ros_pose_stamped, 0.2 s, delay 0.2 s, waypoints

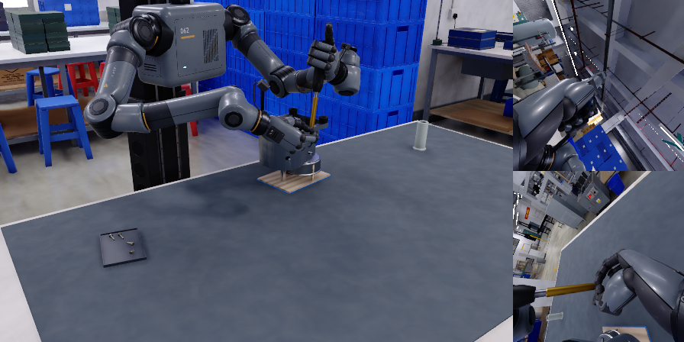R 629 -114 230, 13 98 -15, 83 -19 -52, 0, tips 17 39 107, 24 51 109, 6 44 68, -13 42 60. L 579 -100 446, -65 -65 40, -76 59 -27, 0, tips 70 -94 79, 24 -33 68, 6 -31 61, -12 -30 56. Base. Camera 1235 -1138 613, -56 73 -39, 79 61 0
right_pose: {position: {x: 0.6292, y: -0.1144, z: 0.2298}, orientation: {x: -0.686, y: -0.326, z: -0.354, w: 0.546}}
right_gripper: {position: 0.0000}
right_thumb: {thumb_x: 0.0173, thumb_y: 0.0392, thumb_z: 0.1070}
right_index: {index_x: 0.0243, index_y: 0.0514, index_z: 0.1085}
right_middle: {middle_x: 0.0056, middle_y: 0.0441, middle_z: 0.0679}
right_ring: {ring_x: -0.0134, ring_y: 0.0416, ring_z: 0.0604}
left_pose: {position: {x: 0.5790, y: -0.0995, z: 0.4459}, orientation: {x: 0.135, y: -0.531, z: 0.431, w: 0.717}}
left_gripper: {position: 0.0000}
left_thumb: {thumb_x: 0.0701, thumb_y: -0.0938, thumb_z: 0.0789}
left_index: {index_x: 0.0238, index_y: -0.0332, index_z: 0.0676}
left_middle: {middle_x: 0.0056, middle_y: -0.0306, middle_z: 0.0608}
left_ring: {ring_x: -0.0124, ring_y: -0.0297, ring_z: 0.0562}
base: {forward: 0.0000, left: 0.0000, turn_left: 0.000}

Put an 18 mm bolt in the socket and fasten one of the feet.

right_pose: {position: {x: 0.6299, y: -0.1124, z: 0.2301}, orientation: {x: -0.695, y: -0.281, z: -0.410, w: 0.519}}
right_thumb: {thumb_x: 0.0180, thumb_y: 0.0421, thumb_z: 0.1059}
right_index: {index_x: 0.0244, index_y: 0.0481, index_z: 0.1066}
right_ring: {ring_x: -0.0132, ring_y: 0.0414, ring_z: 0.0606}
left_pose: {position: {x: 0.5782, y: -0.0996, z: 0.4471}, orientation: {x: 0.137, y: -0.530, z: 0.432, w: 0.717}}
left_thumb: {thumb_x: 0.0670, thumb_y: -0.0950, thumb_z: 0.0789}
left_index: {index_x: 0.0238, index_y: -0.0351, index_z: 0.0630}
left_middle: {middle_x: 0.0056, middle_y: -0.0335, middle_z: 0.0583}
left_ring: {ring_x: -0.0124, ring_y: -0.0309, ring_z: 0.0525}
